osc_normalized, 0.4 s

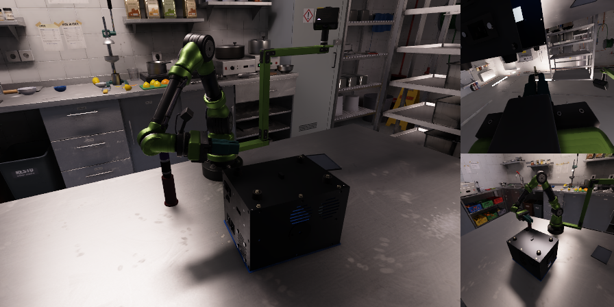R 300 -88 242, 32 94 -16, -95 32 1, 7. Camera 886 -369 524, -83 38 -42, 43 90 -3

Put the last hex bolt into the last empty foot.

[0.011, -0.050, -0.018, 0.024, -0.027, -0.067, 0.89]
